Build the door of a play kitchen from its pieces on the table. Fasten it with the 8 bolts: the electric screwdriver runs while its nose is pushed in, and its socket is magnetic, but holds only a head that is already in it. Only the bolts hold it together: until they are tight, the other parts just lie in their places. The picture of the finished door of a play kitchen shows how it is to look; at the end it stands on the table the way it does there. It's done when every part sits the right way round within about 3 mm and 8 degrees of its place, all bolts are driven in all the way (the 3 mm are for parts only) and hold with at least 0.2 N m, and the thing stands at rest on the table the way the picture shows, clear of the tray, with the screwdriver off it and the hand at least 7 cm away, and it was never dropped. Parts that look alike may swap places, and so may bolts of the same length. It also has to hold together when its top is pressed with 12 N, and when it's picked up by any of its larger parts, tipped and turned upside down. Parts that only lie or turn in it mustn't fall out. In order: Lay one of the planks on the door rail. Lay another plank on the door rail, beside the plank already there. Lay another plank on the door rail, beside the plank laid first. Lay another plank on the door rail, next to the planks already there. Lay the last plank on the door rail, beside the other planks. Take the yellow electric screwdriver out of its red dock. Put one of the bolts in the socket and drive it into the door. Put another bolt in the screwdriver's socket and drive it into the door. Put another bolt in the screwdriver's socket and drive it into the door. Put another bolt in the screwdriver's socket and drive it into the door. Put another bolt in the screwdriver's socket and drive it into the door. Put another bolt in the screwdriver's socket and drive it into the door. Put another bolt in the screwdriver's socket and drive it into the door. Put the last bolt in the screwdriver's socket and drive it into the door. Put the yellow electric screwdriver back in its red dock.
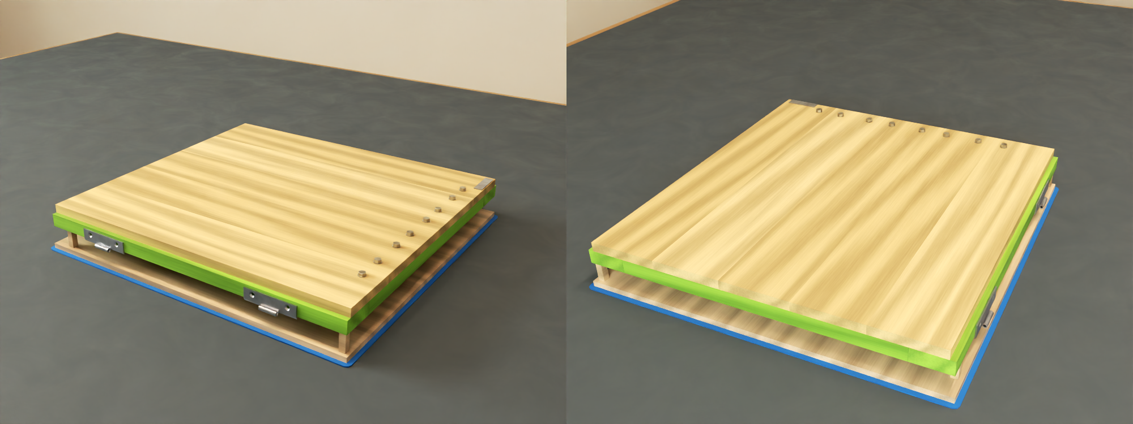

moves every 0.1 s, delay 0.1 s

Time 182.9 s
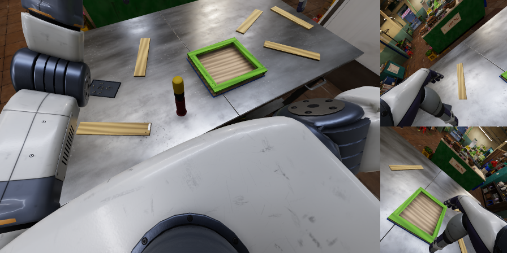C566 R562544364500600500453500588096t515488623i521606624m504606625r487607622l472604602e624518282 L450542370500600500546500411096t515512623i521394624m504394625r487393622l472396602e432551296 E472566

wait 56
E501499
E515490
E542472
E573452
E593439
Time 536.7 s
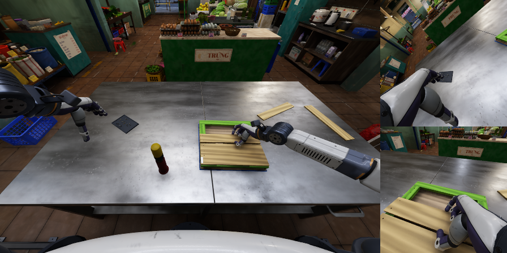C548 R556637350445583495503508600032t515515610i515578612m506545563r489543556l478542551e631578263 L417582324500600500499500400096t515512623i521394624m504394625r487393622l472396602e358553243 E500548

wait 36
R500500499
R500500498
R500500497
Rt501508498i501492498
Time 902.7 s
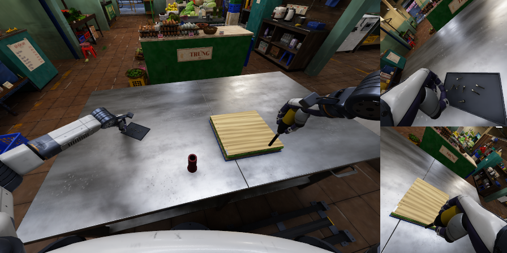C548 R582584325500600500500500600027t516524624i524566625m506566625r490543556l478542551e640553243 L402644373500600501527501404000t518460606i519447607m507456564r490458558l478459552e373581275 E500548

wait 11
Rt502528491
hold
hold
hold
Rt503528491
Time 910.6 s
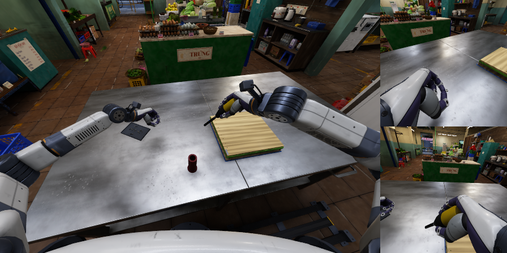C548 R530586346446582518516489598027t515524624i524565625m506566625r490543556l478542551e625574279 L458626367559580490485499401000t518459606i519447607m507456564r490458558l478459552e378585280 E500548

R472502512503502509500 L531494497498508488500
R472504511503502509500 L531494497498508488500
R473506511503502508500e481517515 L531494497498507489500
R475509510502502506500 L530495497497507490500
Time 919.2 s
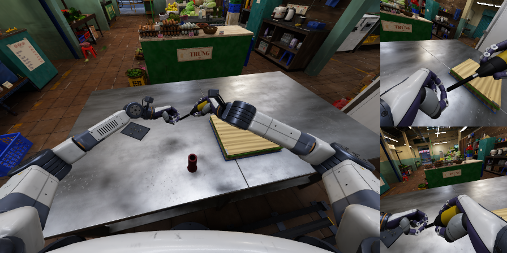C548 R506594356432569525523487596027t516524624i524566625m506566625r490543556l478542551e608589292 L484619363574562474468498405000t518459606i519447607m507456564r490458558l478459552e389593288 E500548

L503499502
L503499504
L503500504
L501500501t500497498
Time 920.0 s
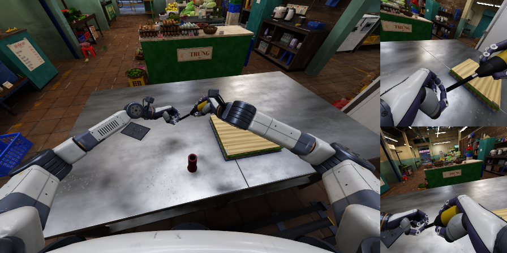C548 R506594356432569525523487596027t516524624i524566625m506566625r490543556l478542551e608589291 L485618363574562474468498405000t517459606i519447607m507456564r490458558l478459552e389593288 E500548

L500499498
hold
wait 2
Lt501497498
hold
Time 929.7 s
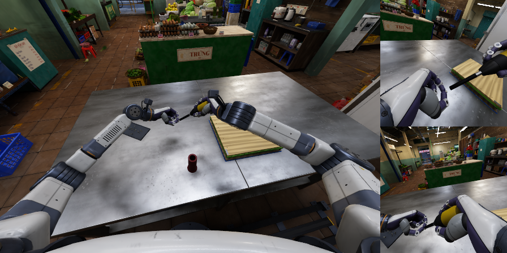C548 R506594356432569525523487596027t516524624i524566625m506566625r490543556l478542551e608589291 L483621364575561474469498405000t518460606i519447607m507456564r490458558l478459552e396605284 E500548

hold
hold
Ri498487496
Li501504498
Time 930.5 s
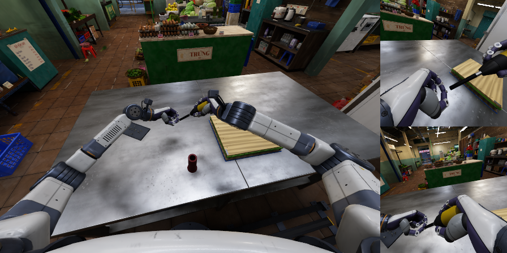C548 R506594356432569525523487596027t516524624i524566625m506566625r490543556l478542551e608589291 L483621364575561474469498405000t518460607i520447607m507456564r490458558l478459552e396605284 E500548

hold
hold
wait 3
Li500503498
hold
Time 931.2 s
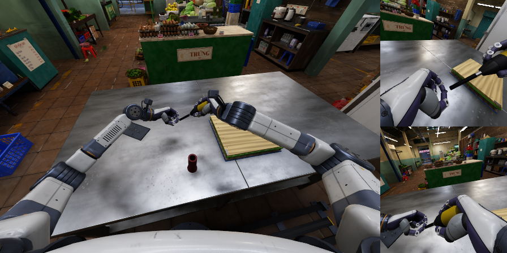C548 R506594356432569525523487596027t516524624i524566625m506566625r490543556l478542551e608589291 L483621364575561474469498405000t518460607i520447607m507456564r490458558l478459552e396605284 E500548

hold
hold
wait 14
Rm499487495
hold
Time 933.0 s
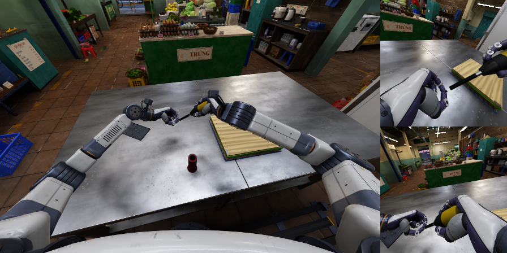C548 R506594356432569525523487596027t516524624i524566625m506566625r490543556l478542551e608589291 L483621364575561474469498405000t518460607i519447607m507456564r490458558l478459552e396605284 E500548

hold
Rm500488495
hold
Rt502529490
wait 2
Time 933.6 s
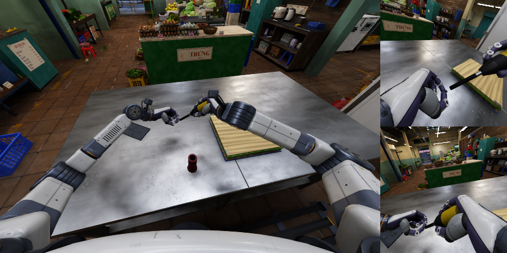C548 R506594356432569525523487596027t515524624i524566625m505566625r490543556l478542551e608589291 L483621364575561474469498405000t518460607i519447607m507456564r490458558l478459552e396605284 E500548

hold
Lt501496497
hold
hold
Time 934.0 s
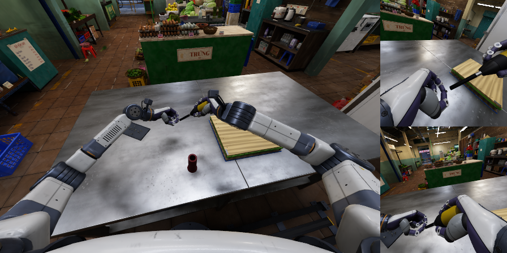C548 R506594356432569525523487596027t515524624i524566625m505566625r490543556l478542551e608589291 L483621364575561474469498405000t518460606i519447607m507456564r490458558l478459552e396605284 E500548

hold
Lt500496498
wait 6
Li501503499
Rt503529490
hold
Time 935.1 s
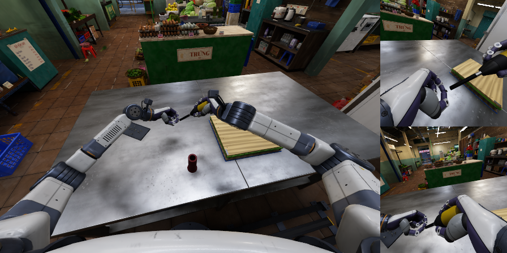C548 R506594356432569525523487596027t515524624i524566625m505566625r490543556l478542551e608589291 L483621364575561474469498405000t518460606i519447607m507456564r490458558l478459552e396605284 E500548

hold
hold
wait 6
L499497500500500502500
L499495500500499503500
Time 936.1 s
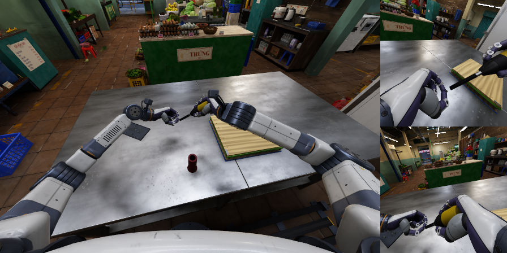C548 R506594356432569525523487596027t515524624i524566625m505566625r490543556l478542551e608589291 L483621364575561474469498405000t518460606i520447608m507456564r490458558l478459552e396605284 E500548

L498495500
L499499500500500501500
hold
L501500500
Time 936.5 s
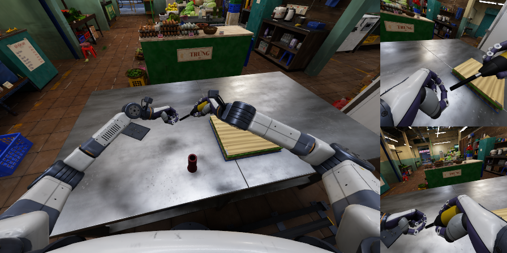C548 R506594356432569525523487596027t515524624i524566625m505566625r490543556l478542551e608589291 L483619364573564475469497405000t518460606i520447608m507456564r490458558l478459552e396604285 E500548

L501499499
L501499498
L500499496
L499500496
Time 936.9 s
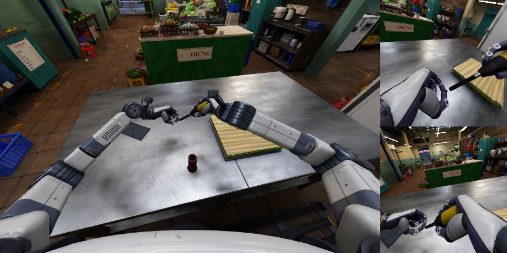C548 R506594356432569525523487596027t515524624i524566625m505566625r490543556l478542551e608589291 L483619364573563475469497405000t518460606i520447608m507456564r490458558l478459552e396604285 E500548

L500500499
L502500503
L504499505
L504499504
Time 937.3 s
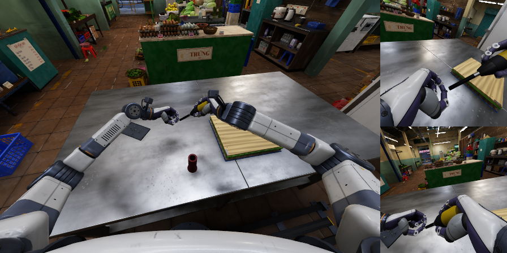C548 R506594356432569525523487596027t515524624i524566625m505566625r490543556l478542551e608589291 L483619364573563475469497405000t518460606i520447608m507456564r490458558l478459552e396604285 E500548

L501498500
L499499497
L498499495
L499500495
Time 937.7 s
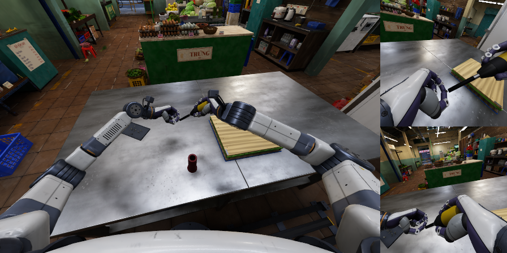C548 R506594356432569525523487596027t515524624i524566625m505566625r490543556l478542551e608589291 L484619364573563475469497405000t518460606i520447608m507456564r490458558l478459552e396604285 E500548

L501500498
L503500502
L504500505
L503499505
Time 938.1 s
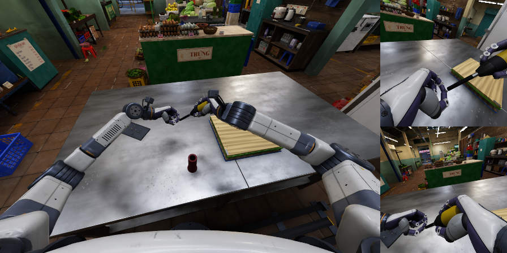C548 R506594356432569525523487596027t515524624i524566625m505566625r490543556l478542551e608589291 L484619364573563475469497405000t518460606i520447608m507456564r490458558l478459552e396604285 E500548

L501499501
L499499496
L498499494
L498498494
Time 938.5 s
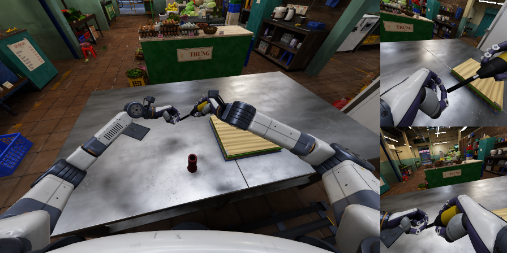C548 R506594356432569525523487596027t515524624i524566625m505566625r490543556l478542551e608589291 L485619364573564475469497405000t518460606i520447608m507456564r490458558l478459552e396604285 E500548

hold
L500500499
hold
L501500499
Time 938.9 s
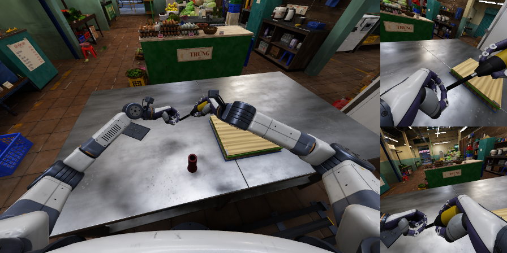C548 R506594356432569525523487596027t515524624i524566625m505566625r490543556l478542551e608589291 L484618363573563475469497405000t518460606i520447608m507456564r490458558l478459552e395604285 E500548

hold
hold
hold
hold
Le520523494
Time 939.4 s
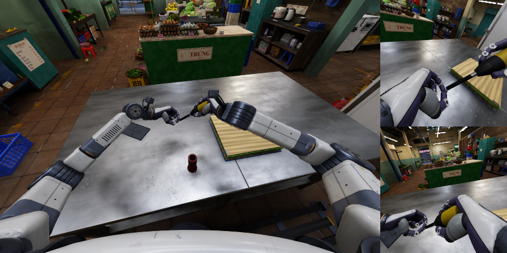C548 R506594356432569525523487596027t515524624i524566625m505566625r490543556l478542551e608589291 L484618362573563475469497405000t518460606i520447608m507456564r490458558l478459552e395604284 E500548

Lt501496497
hold
hold
hold
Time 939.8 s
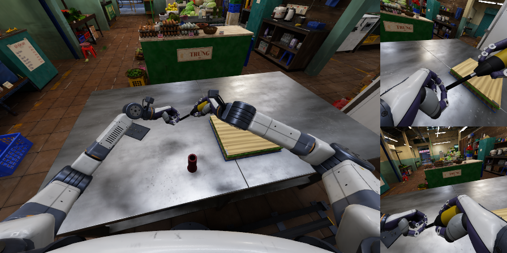C548 R506594356432569525523487596027t515524624i524566625m505566625r490543556l478542551e607589291 L484618362573563475469497405000t518460606i520447608m507456564r490458558l478459552e400610283 E500548

hold
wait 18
Li500503498
Rt504529490
hold
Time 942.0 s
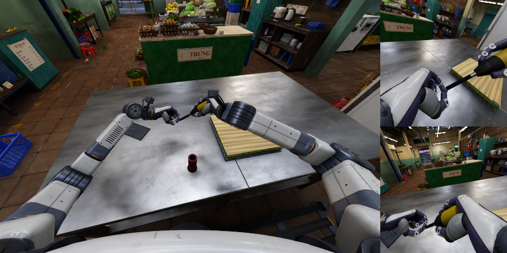C548 R506594356432569525523487596027t515524624i524566625m505566625r490543556l478542551e608589291 L484618362573563475469497405000t518460606i520447608m507456564r490458558l478459552e400610283 E500548

hold
L499500500
Rt503529490 L499501501500499500500
L498502501
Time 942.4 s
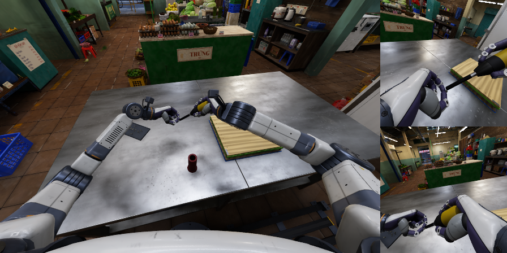C548 R506594356432569525523487596027t515524624i524566625m505566625r490543556l478542551e607589291 L484618363573563475470497405000t518460606i519447607m507456564r490458558l478459552e400610283 E500548

L498502500
L497503501
L497504502
L498503503
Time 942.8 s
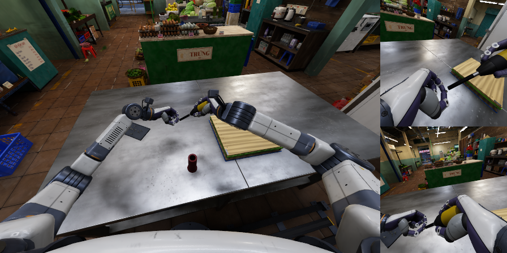C548 R506594356432569525523487596027t515524624i524566625m505566625r490543556l478542551e608589291 L483620363573563475470497405000t518460606i519447607m507456564r490458558l478459552e400610282 E500548

L499501504
hold
L500501500
hold
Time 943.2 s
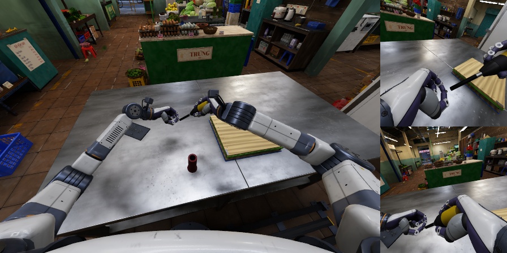C548 R506594356432569525523487596027t515524624i524566625m505566625r490543556l478542551e607589291 L483620364573563475470497405000t518460606i519447607m507456564r490458558l478459552e401610283 E500548

Lt501496498
L500499500
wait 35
Ri498486496
hold
hold
hold
hold
Rt502529490
hold
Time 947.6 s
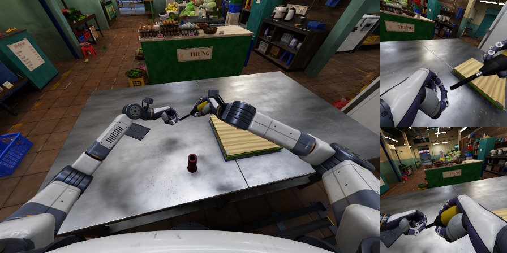C548 R506594356432569525523487596027t515524624i524566625m505566625r490543556l478542551e608589291 L483620364573563475470497405000t518460606i519447607m507456564r490458558l478459552e401610283 E500548

hold
Rt503529490
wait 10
Rt504529490
hold
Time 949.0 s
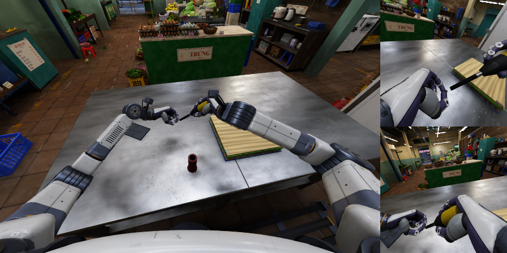C548 R506594356432569525523487596027t515524624i524566625m505566625r490543556l478542551e608589291 L483620364573563475470497405000t518460606i519447607m507456564r490458558l478459552e401610283 E500548

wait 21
Rm500488496
hold
hold
hold
hold
hold
hold
hold
hold
hold
hold
hold
Lt500496498
hold
hold
hold
hold
hold
hold
Rm500488495
L501499500
L503499500
L503498500
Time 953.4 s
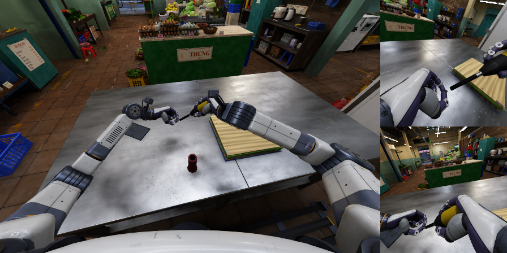C548 R506594356432569525523487596027t515524624i524566626m505566625r490543556l478542551e608589291 L483620364573563475470497405000t518460606i519447607m507456564r490458558l478459552e401610283 E500548

Rt503529490 L501499500
hold
L500500500
L501499499
hold
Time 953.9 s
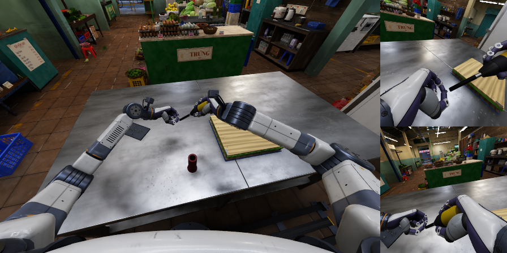C548 R506594356432569525523487596027t515524624i524566626m505566625r490543556l478542551e608589291 L484620364573563475470497405000t518460606i519447607m507456564r490458558l478459552e401610283 E500548

L500499497
L499499496
L500499498
L501500502
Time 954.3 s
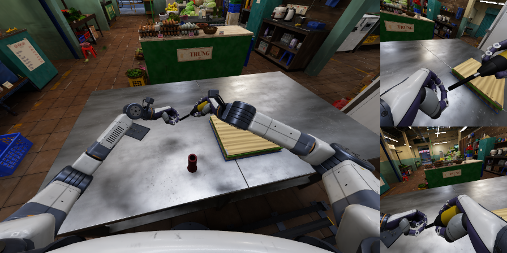C548 R506594356432569525523487596027t515524624i524566626m505566625r490543556l478542551e608589291 L484619363573563475470497405000t518460606i519447607m507456564r490458558l478459552e401610283 E500548

L503500504
L503500505
L502500502
L500500498
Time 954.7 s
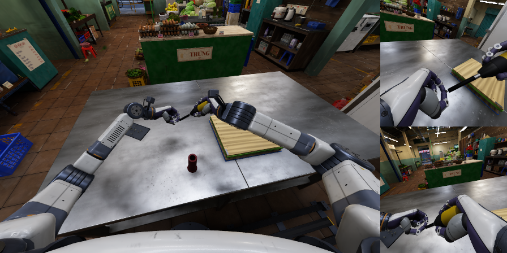C548 R506594356432569525523487596027t515524624i524566626m505566625r490543556l478542551e608589291 L485619365573563475470497405000t518460606i519447607m507456564r490458558l478459552e402610284 E500548

L499499494
L499499494
L500499497
L502499502
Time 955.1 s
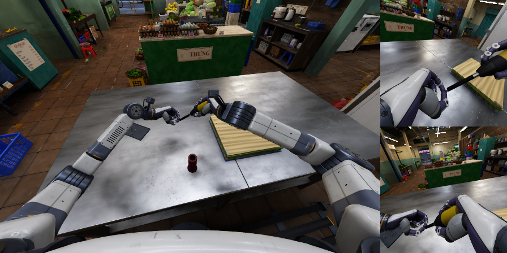C548 R506594356432569525523487596027t515524624i524566626m505566625r490543556l478542551e608589291 L485619363573563475470497405000t518460606i519447607m507456564r490458558l478459552e401610283 E500548

L503499505
L504500505
L502500501
L501500497
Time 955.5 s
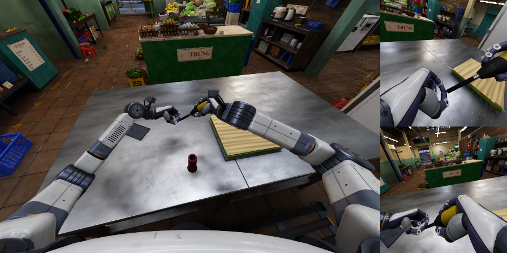C548 R506594356432569525523487596027t515524624i524566626m505566625r490543556l478542551e608589291 L486619365573563475470497405000t518460606i519447607m507456564r490458558l478459552e402610284 E500548

L499499495500499500500
L498499494
L498498496
hold
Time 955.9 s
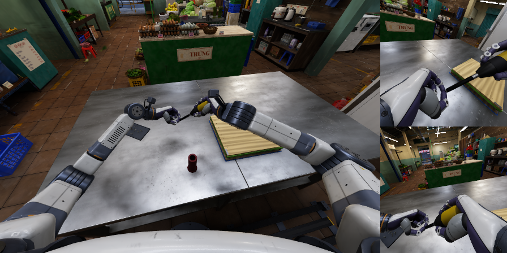C548 R506594356432569525523487596027t515524624i524566626m505566625r490543556l478542551e608589291 L485619363573563476471497404000t518460606i519447607m507456564r490458558l478459552e401610283 E500548

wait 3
L500499499
hold
hold
L501500500
Le513511497
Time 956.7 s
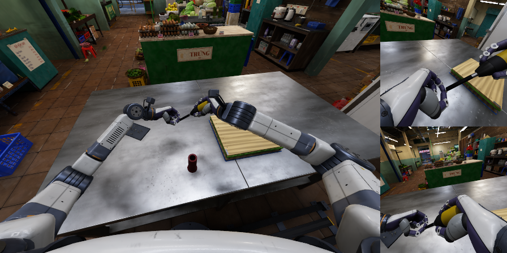C548 R506594356432569525523487596027t515524624i524566626m505566625r490543556l478542551e608589291 L485619363573563476471497404000t518460606i519447607m507456564r490458558l478459552e401610283 E500548

hold
L500500499
hold
hold
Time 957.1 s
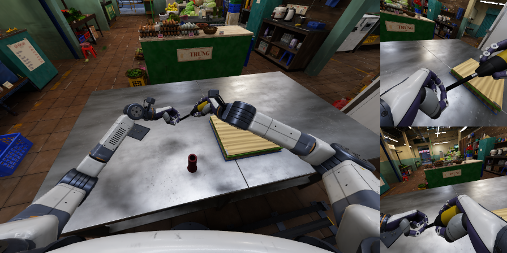C548 R506594356432569525523487596027t515524624i524566626m505566625r490543556l478542551e608589291 L485619363573563476471497404000t518460606i519447607m507456564r490458558l478459552e404613282 E500548

hold
hold
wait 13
Lt502497499
hold
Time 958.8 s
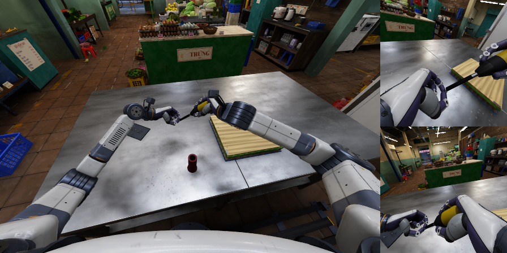C548 R506594356432569525523487596027t515524624i524566626m505566625r490543556l478542551e608589291 L485619363573563476471497404000t518460606i519447607m507456564r490458558l478459552e404613282 E500548

hold
hold
hold
hold
Lt501496498
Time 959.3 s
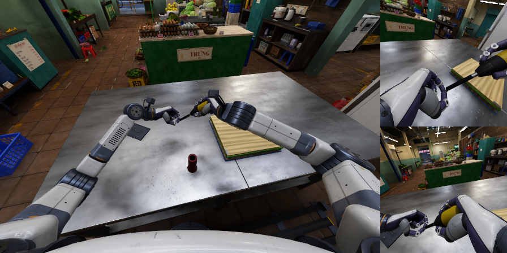C548 R506594356432569525523487596027t515524624i524566626m505566625r490543556l478542551e608589291 L485619363573563476471497404000t518460607i519447607m507456564r490458558l478459552e404613282 E500548

hold
L500499500500500501500
hold
L499501500
L499502500
L497503501
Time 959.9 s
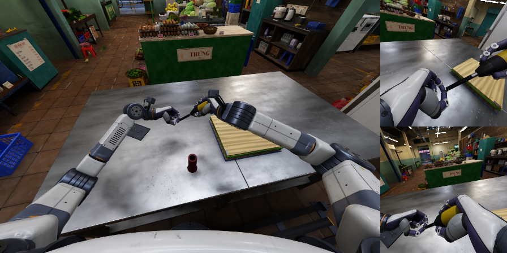C548 R506594356432569525523487596027t515524624i524566626m505566625r490543556l478542551e608589291 L485619363573564476471497404000t518460607i519447607m507456564r490458558l478459552e404613282 E500548

L496504501
L497504502
L498503504
L499502504
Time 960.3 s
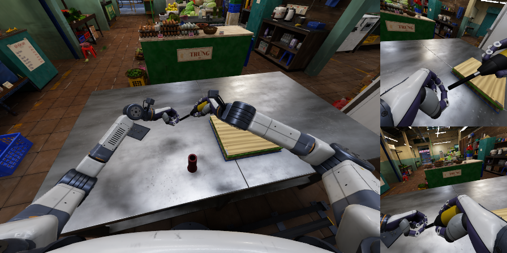C548 R506594356432569525523487596027t515524624i524566626m505566625r490543556l478542551e608589291 L484621364573564476471497404000t519460607i519447607m507456564r490458558l478459552e404613282 E500548

hold
hold
Ri498485495
hold
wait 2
